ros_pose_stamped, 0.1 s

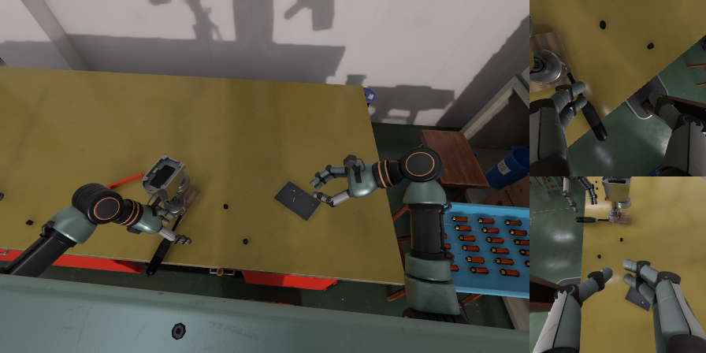R 439 -102 262, 6 77 -64, 100 -8 0, 14, tips 0 -16 146, 12 15 146, -12 15 146. L 335 282 149, 14 -35 -92, -62 -76 19, 89, tips 0 54 146, 12 -53 146, -12 -53 146. Base. Camera 121 8 799, 54 5 -84, 10 -100 0
right_pose: {position: {x: 0.4391, y: -0.1018, z: 0.2616}, orientation: {x: -0.667, y: -0.612, z: -0.312, w: 0.288}}
right_gripper: {position: 0.0140}
right_thumb: {thumb_x: 0.0000, thumb_y: -0.0161, thumb_z: 0.1456}
right_index: {index_x: 0.0115, index_y: 0.0151, index_z: 0.1465}
right_middle: {middle_x: -0.0115, middle_y: 0.0150, middle_z: 0.1465}
left_pose: {position: {x: 0.3349, y: 0.2824, z: 0.1492}, orientation: {x: 0.930, y: -0.313, z: 0.127, w: 0.147}}
left_gripper: {position: 0.0895}
left_thumb: {thumb_x: 0.0000, thumb_y: 0.0540, thumb_z: 0.1457}
left_index: {index_x: 0.0115, index_y: -0.0526, index_z: 0.1463}
left_middle: {middle_x: -0.0115, middle_y: -0.0525, middle_z: 0.1465}
base: {forward: 0.0000, left: 0.0000, turn_left: 0.000}

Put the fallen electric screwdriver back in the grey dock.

right_pose: {position: {x: 0.4392, y: -0.1019, z: 0.2615}, orientation: {x: -0.667, y: -0.612, z: -0.312, w: 0.288}}
right_gripper: {position: 0.0139}
right_thumb: {thumb_x: 0.0000, thumb_y: -0.0158, thumb_z: 0.1452}
right_index: {index_x: 0.0115, index_y: 0.0147, index_z: 0.1466}
right_middle: {middle_x: -0.0115, middle_y: 0.0147, middle_z: 0.1467}
left_pose: {position: {x: 0.3065, y: 0.3191, z: 0.1261}, orientation: {x: 0.965, y: -0.235, z: 0.074, w: 0.090}}
left_gripper: {position: 0.0900}
left_thumb: {thumb_x: 0.0000, thumb_y: 0.0543, thumb_z: 0.1456}
left_index: {index_x: 0.0115, index_y: -0.0529, index_z: 0.1463}
left_middle: {middle_x: -0.0115, middle_y: -0.0530, middle_z: 0.1464}
